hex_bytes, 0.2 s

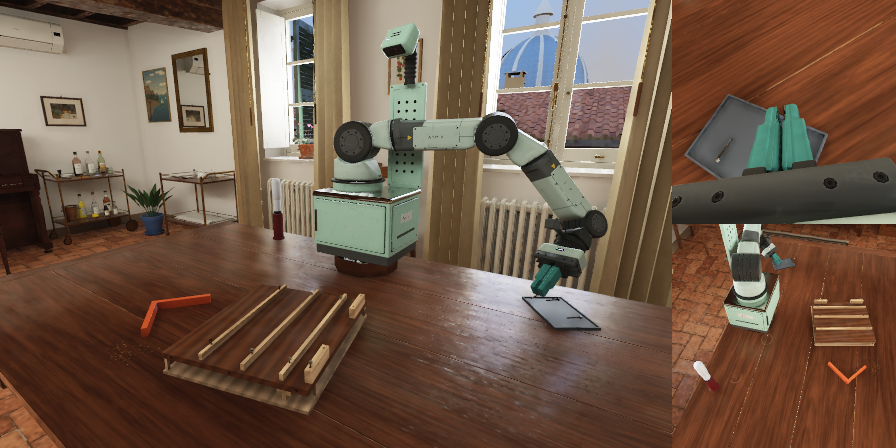R 479 360 792, -69 56 -46, -53 5 85, 7. Camera 406, 0 24 97, 100 1 0

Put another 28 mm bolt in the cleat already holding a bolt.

9A47958E68487108E9EC3
